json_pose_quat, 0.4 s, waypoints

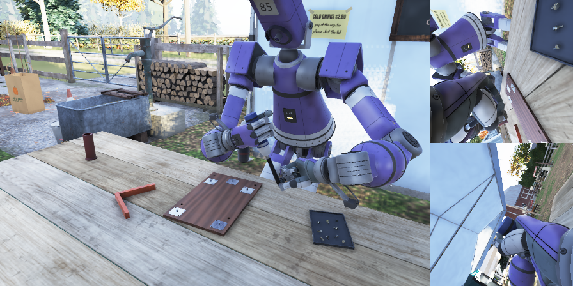R 476 130 290, -55 71 44, 83 54 15, 0, tips 35 65 102, 20 38 68, 5 37 67, -10 34 61. L 493 149 101, 37 -80 -47, 92 38 8, 0, tips 19 -41 106, 19 -53 107, 7 -45 63, -10 -43 56. Base. Camera 1186 430 498, -77 -54 -35, -58 82 0
{"right": {"position": [0.476, 0.130, 0.290], "rotation": [0.726, -0.192, -0.493, -0.439], "gripper": 0.000, "thumb": [0.035, 0.065, 0.102], "index": [0.020, 0.038, 0.068], "middle": [0.005, 0.037, 0.067], "ring": [-0.010, 0.034, 0.061]}, "left": {"position": [0.493, 0.149, 0.101], "rotation": [0.449, 0.494, 0.699, -0.257], "gripper": 0.000, "thumb": [0.019, -0.041, 0.106], "index": [0.019, -0.053, 0.107], "middle": [0.007, -0.045, 0.063], "ring": [-0.010, -0.043, 0.056]}, "base": [0.000, 0.000, 0.000]}

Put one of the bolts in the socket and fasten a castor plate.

{"right": {"position": [0.474, 0.132, 0.288], "rotation": [0.736, -0.188, -0.482, -0.437], "thumb": [0.034, 0.068, 0.099], "index": [0.022, 0.045, 0.057], "middle": [0.006, 0.044, 0.058], "ring": [-0.011, 0.044, 0.054]}, "left": {"position": [0.494, 0.147, 0.105], "rotation": [0.451, 0.494, 0.698, -0.257], "thumb": [0.017, -0.043, 0.104], "index": [0.020, -0.050, 0.105], "middle": [0.007, -0.045, 0.066], "ring": [-0.010, -0.042, 0.058]}}
